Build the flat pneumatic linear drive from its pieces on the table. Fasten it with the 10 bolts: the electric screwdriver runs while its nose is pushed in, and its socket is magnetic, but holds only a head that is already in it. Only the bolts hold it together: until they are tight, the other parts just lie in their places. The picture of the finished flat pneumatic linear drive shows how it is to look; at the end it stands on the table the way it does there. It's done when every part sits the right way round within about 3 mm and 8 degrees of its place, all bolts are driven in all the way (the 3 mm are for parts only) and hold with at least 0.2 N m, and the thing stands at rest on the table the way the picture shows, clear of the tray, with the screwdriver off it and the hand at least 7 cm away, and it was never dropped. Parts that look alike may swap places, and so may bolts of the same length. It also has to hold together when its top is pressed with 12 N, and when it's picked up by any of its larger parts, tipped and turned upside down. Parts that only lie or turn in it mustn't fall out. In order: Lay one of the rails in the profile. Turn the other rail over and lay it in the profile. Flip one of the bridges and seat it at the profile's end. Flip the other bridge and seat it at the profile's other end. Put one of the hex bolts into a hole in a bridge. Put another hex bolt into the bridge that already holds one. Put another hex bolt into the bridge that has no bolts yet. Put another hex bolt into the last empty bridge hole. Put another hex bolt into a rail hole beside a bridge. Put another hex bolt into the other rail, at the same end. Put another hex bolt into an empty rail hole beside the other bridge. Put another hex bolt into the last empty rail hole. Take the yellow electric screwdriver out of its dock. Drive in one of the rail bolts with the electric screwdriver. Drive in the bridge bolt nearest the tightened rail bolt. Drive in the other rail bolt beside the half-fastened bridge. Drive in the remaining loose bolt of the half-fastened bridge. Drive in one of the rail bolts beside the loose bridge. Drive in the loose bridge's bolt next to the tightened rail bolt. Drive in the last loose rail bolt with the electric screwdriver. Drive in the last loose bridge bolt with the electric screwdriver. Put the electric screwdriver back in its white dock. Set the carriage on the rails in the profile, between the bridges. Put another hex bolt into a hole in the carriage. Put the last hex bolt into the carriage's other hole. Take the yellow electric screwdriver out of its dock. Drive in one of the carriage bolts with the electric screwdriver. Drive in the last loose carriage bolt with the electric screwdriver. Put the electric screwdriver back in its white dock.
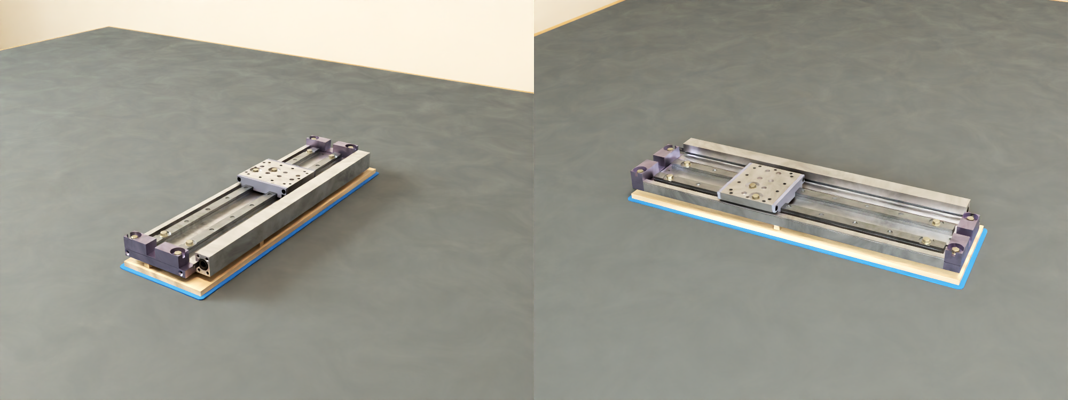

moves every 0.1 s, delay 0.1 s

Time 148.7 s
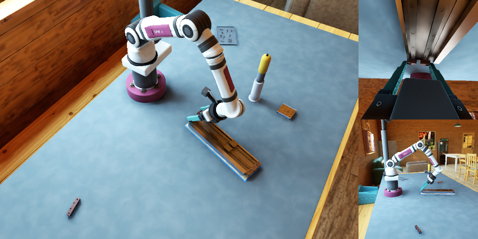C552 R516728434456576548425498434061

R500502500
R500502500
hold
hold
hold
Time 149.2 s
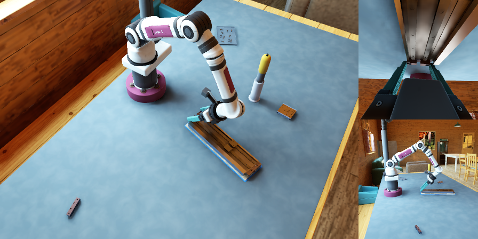C552 R516729434455576548425498434061

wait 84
R500501500500500500515
R500501500500500500508
hold
hold
hold
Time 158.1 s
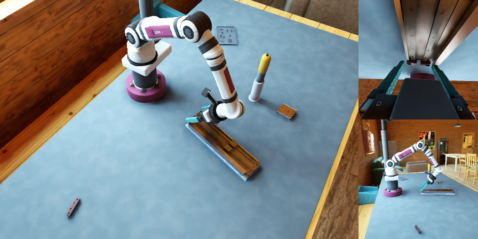C552 R516729434455576548425497434075

hold
R500498500
R500494500
R498490497500499500500
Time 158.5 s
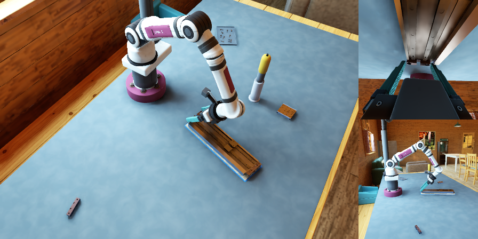C552 R516729434455576548425498434069

R493486492499499499500
R486484487499498498500
R477484480498497496500
R470488474497496495506
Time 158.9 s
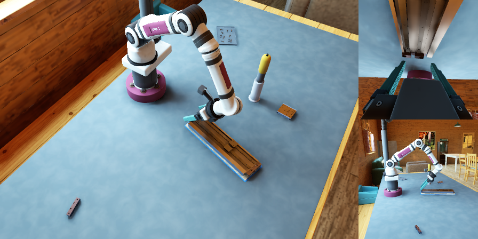C552 R512723430456577546426499432069

R465493470496495495500
R462496467495494494500
R460497466495493494500
R459497465495493494500
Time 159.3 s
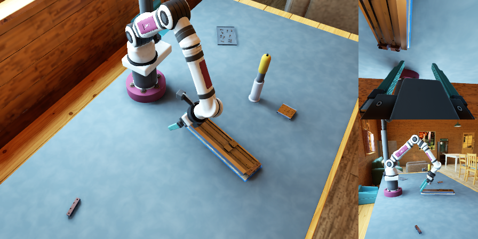C552 R497720417462584539431502428075

R458498463494494494500
R458500462494494495500
R459501463495494495500
R460501463495493494500
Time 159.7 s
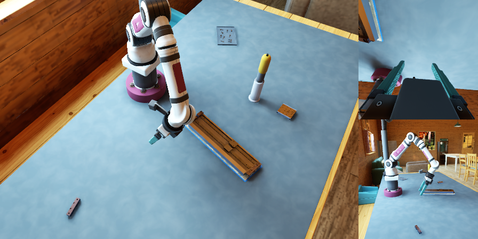C552 R480719401467590530437503422075

R460502462494494494500
R459503462494494494500
R459503462494494494500
R459504463494494495500
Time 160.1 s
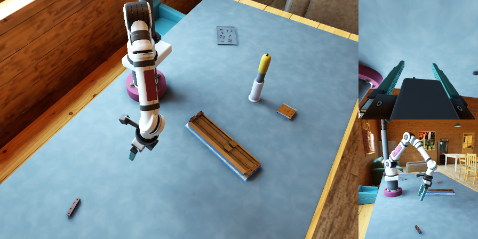C552 R463720386475594521444504417075

R460505464494494495500
R460505464494494494500
R460505463494494494500
R460506463494494494500
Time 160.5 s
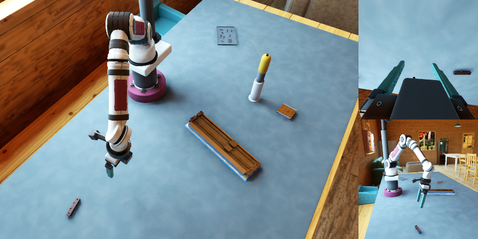C552 R447722371483598513451503413075

R460508463494494494500
R460509463494494494500
R460510463494494494500
R462510465494494494500
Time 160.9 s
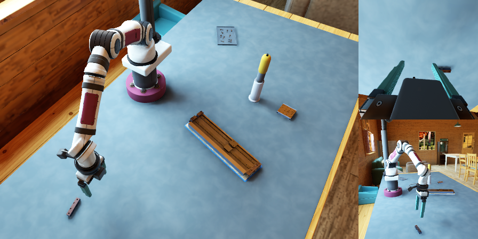C552 R430725356492599506459502409075

R466510469494495495500
R473509475495496496500
R481507482
R489505489497499499500
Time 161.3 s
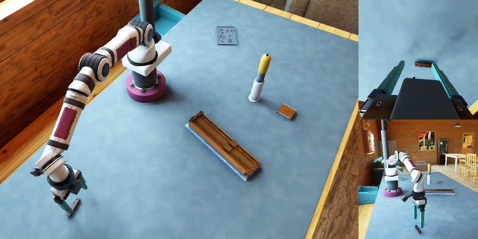C552 R417729344499600500465499406075

R495503495
hold
hold
R500500499
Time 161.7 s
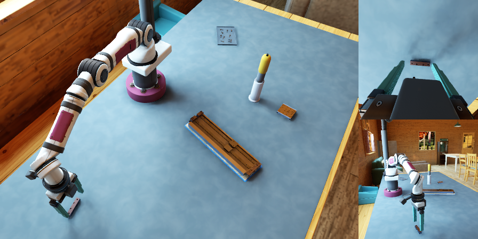C552 R416730343500600498465498406075

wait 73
R499501500
R498502499
R497504498
R496506497
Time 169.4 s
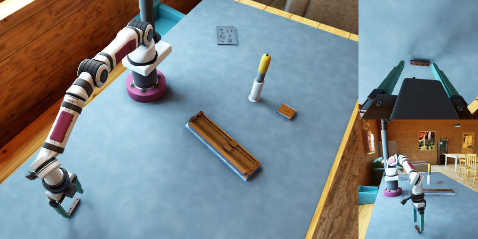C552 R415730342500600497465497406075

R497509498
R498509499500499500500
R500508499
R500506499500500500500
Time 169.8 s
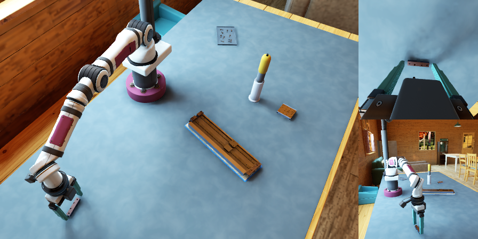C552 R414733342500600498465498406075

R500504500500500500460
R500502500500500500460
R500500500500500500460
R500500500500500500460
